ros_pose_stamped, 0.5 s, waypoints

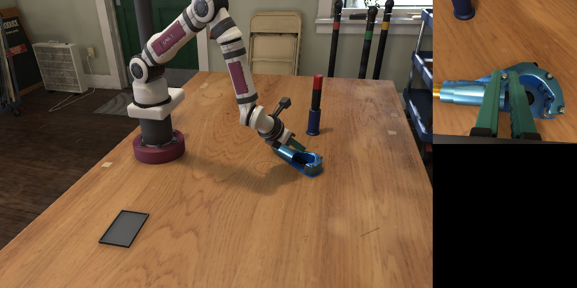R 452 39 51, 46 59 -66, 79 -62 0, 10. Camera 508 -885 581, -29 82 -49, 95 30 -5
pose: {position: {x: 0.4516, y: 0.0393, z: 0.0513}, orientation: {x: -0.818, y: -0.398, z: -0.373, w: 0.182}}
gripper: {position: 0.0102}

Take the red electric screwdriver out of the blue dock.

pose: {position: {x: 0.4527, y: 0.0517, z: 0.0696}, orientation: {x: -0.811, y: -0.406, z: -0.375, w: 0.193}}
gripper: {position: 0.0212}
